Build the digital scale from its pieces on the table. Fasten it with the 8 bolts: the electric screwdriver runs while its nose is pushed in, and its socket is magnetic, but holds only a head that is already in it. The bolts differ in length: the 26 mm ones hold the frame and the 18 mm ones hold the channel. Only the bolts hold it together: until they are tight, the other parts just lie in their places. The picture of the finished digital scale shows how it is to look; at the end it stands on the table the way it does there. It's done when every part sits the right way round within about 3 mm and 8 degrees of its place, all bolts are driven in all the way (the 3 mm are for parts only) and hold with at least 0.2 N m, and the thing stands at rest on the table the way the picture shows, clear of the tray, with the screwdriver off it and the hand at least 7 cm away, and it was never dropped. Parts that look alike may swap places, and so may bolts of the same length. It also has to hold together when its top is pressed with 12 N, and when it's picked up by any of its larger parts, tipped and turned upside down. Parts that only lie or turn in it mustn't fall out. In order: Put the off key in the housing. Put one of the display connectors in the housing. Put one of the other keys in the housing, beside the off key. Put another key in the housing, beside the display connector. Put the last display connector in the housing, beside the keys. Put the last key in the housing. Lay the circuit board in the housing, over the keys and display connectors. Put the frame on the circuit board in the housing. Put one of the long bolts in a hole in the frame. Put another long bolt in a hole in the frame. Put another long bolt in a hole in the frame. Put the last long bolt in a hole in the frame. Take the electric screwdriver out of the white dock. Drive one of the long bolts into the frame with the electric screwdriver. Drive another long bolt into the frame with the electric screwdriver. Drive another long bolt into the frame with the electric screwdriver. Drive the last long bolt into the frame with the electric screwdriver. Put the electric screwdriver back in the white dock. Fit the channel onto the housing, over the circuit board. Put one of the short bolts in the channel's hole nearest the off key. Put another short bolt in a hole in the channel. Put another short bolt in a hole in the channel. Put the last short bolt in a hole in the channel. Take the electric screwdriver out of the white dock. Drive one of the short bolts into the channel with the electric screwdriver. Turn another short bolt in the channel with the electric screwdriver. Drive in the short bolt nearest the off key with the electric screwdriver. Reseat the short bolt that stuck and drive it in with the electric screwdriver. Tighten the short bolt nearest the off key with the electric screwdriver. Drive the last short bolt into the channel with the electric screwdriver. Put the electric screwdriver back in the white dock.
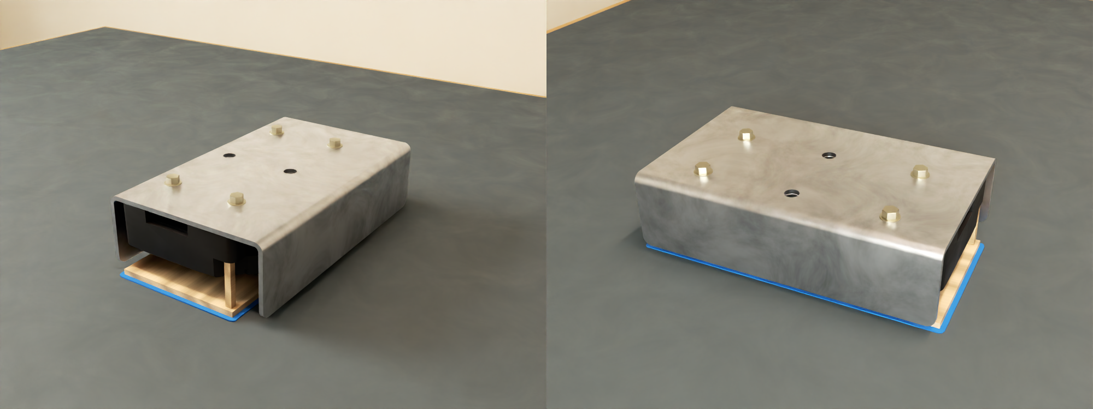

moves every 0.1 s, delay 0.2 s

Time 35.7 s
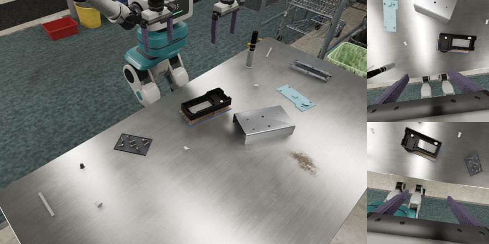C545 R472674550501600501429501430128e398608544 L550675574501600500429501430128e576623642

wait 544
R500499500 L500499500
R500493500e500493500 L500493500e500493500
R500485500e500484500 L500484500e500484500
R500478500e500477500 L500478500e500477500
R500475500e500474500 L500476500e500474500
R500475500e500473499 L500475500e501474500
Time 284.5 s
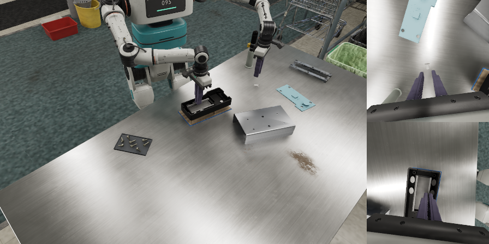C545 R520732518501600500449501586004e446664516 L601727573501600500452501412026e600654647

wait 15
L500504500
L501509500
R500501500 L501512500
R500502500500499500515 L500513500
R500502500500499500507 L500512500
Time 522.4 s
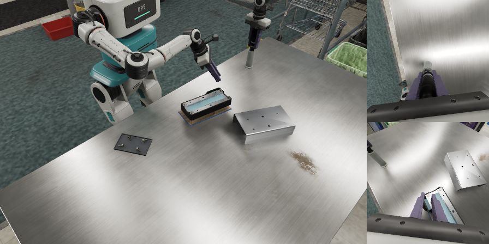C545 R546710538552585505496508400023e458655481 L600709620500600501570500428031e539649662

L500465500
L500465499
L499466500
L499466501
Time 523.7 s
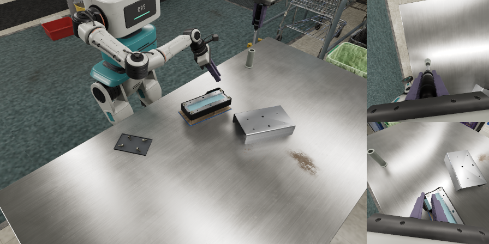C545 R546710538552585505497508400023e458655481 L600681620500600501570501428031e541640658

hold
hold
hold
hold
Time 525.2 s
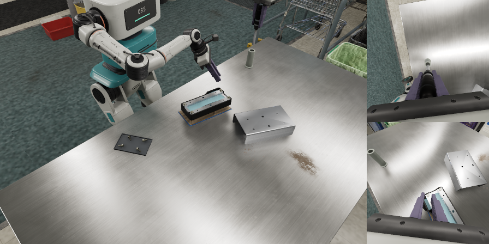C545 R546710538552585505497508400023e458656481 L600681620500600501570501428031e542644656

R489501482502506505500 L489501482e500496501
R484501475503508508500 L485502474e500492501
R480500467505511510500 L480502467e501491499
R476501461505513511500 L476504462
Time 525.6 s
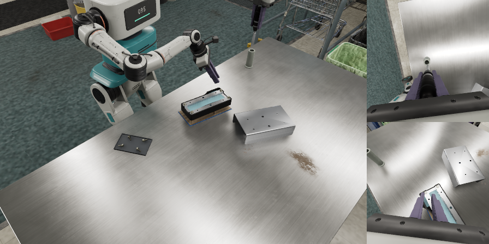C545 R542710532547588504490510401023e455655478 L597682614500600501570501428031e542642656

R474501459504514512500 L474504459e504498490
R473500458504515513500e484498485 L473504459e504495487
R473500458504515513500 L473503459
R473500458503515513500 L474503459
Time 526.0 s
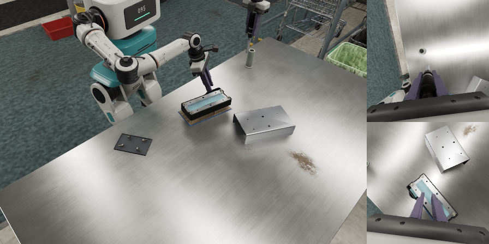C545 R531710515532595503468513406023e448654470 L586684597500600501570501428031e543640652

R474499458501515512500 L474503459e505493479
R474500459501515512500e488495492 L474504460
R477501464501513511500 L474504459e505496474
R481501470500511509500 L474505459
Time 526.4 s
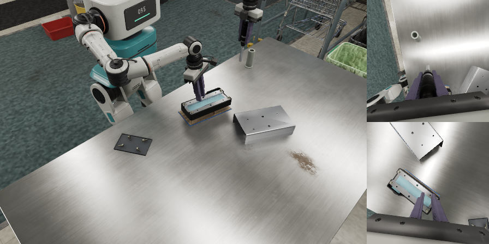C545 R519710496514599501445509417023e441651465 L575685579500600501570501429031e546639643

R486499479499508506500e496499496 L473504459
R489500486500505505500 L472506460e502501468
R495499492e500500499 L474504459
R499499498 L475503460e498497465
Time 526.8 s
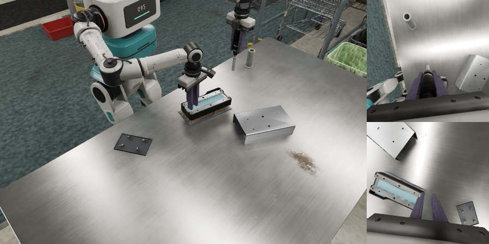C545 R511711485502600501432502426023e439650464 L563689561500600501570501428031e547640629

Re501502500 L478505465
L483501469
L487502479
R500502501500501500500 L492503487
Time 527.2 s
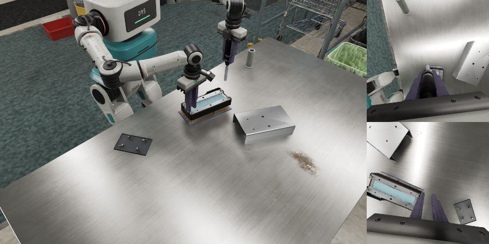C545 R511710483501600501432501427023e439650463 L553690544500600501570501428031e546638615

R501500500 L496500493
hold
hold
hold
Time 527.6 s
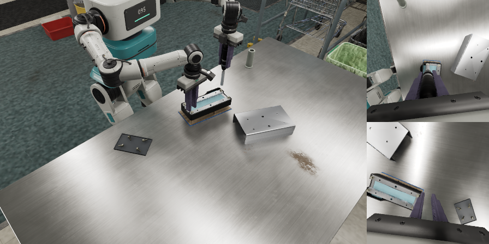C545 R511710483500600501431501428023e439650463 L550691538500600501570500428031e546639612

hold
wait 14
L500502500
L501510500
L501515500
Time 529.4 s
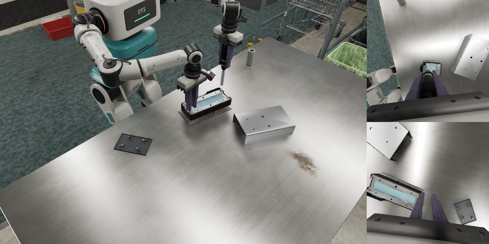C545 R511710483501600501431501428023e439650463 L550691539500600500570500428031e546639612

L500515500
L500512500500500501500
L500509501
L500506500
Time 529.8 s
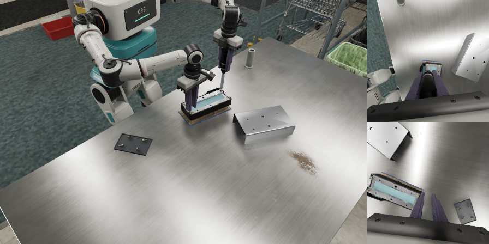C545 R511710483501600501431501428023e439650463 L550698538500600501570500428031e546643612

L500504500
L500503500
L500503500
L500504500
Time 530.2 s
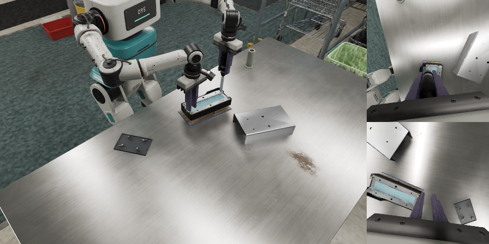C545 R511710483501600501431501428023e439650463 L550700539499600501570501428031e546644613

L500505500
hold
R500500500 L500505500
L500505500
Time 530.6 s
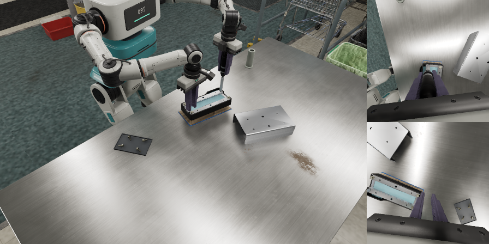C545 R511710483501600501431501428023e439650463 L550701539499600501570501428031e546644613

L500505500
L500505500
L500506500
hold
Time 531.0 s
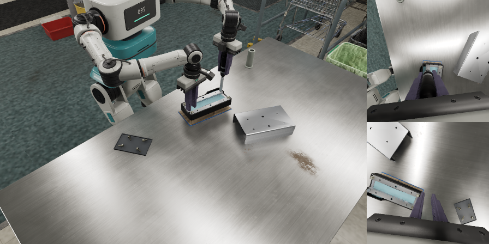C545 R511710483501600501431501428023e439650463 L550701539499600501570501428031e546644613

hold
L500505500
L500506500
hold
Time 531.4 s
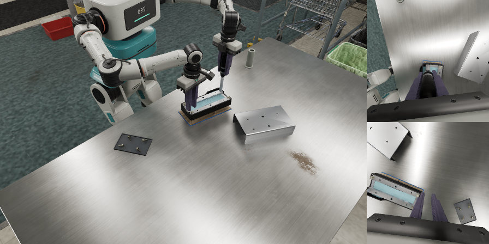C545 R511710483501600501431501428023e439650463 L550701539499600501570501428031e546644613

hold
L500506500
hold
L500506500
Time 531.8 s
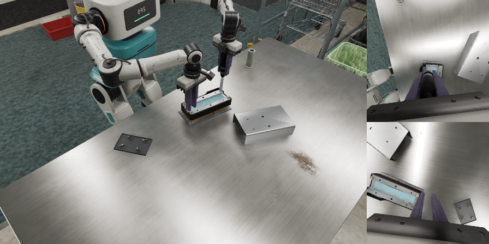C545 R511710483501600501431501428023e439650463 L550702539499600501570501428031e546645613

hold
L500506500
hold
L500506500
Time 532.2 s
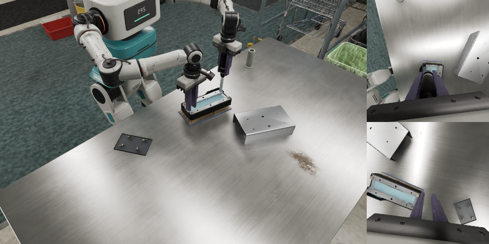C545 R511710483501600501431501428023e439650463 L550702539499600501570501428031e546645613

hold
L500506500
hold
L500506500
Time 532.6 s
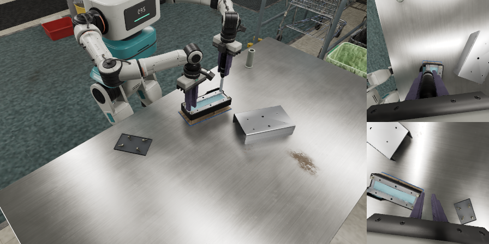C545 R511710483501600501431501428023e439650463 L550702539499600501570501428031e546645613

hold
hold
hold
hold
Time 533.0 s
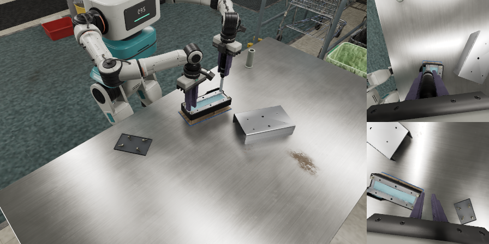C545 R511710483501600501431501428023e439650463 L550703539499600501570501428031e546645613

hold
hold
hold
hold
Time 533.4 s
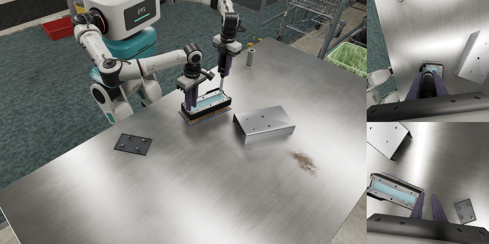C545 R511710483501600501431501428023e439650463 L550703539499600501570501428031e546645613

L500505500500501500500
hold
hold
hold
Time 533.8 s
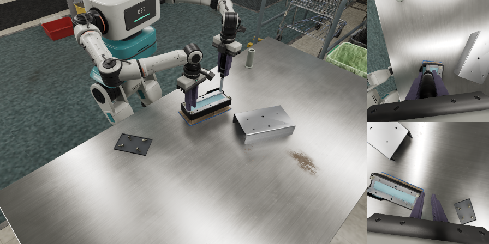C545 R511710483501600501431501428023e439650463 L550703539499600501570501429031e546645612

hold
hold
Le478584477
hold
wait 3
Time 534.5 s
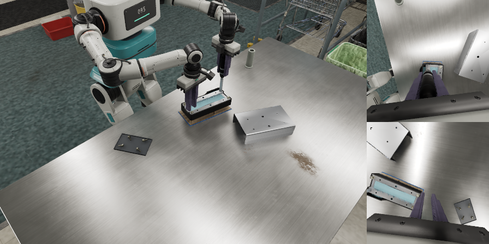C545 R511710483501600501431501428023e439650463 L549703538501600503569501428031e541665606

hold
hold
hold
hold
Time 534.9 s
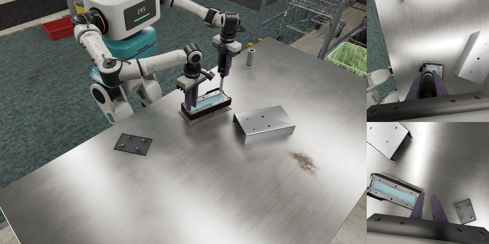C545 R511710483501600501431501428023e439650463 L550703539499600501570501429031e540665606

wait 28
R499501498 L500504500
R495501494500503500500 L500502500
R491501487500506500500 L500499500e503493503
R485500479500509500500 L499494500e506486505
R480500472500513500500 L497488498e505483502
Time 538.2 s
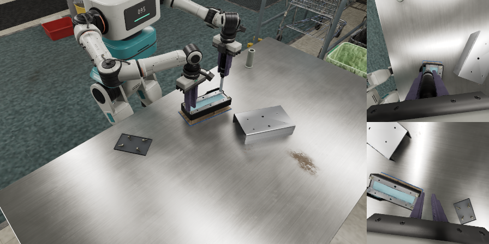C545 R509710482501600501429501430023e436650462 L550702539499600501570501429031e541664607

R475500466500516500500 L493480494e504480496
R471499462500518500500 L486479486e502477489
R471500461500519501500 L480485478e499477483
R473500462500518501500 L475489471e495474478
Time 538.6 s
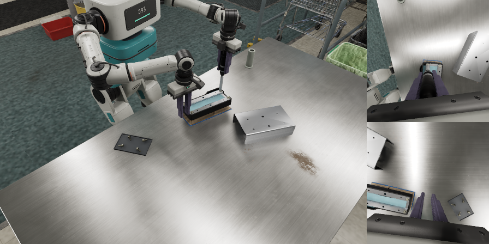C545 R500710468501600501416501446023e424651456 L548697537499600501570501429031e543656605

R473500463500518500500 L470493466e492472474
R474500465500517500500 L467495464e489471471
R477500469500515500500 L467497463e484477469
R482499475500512500500e484496498 L468496463
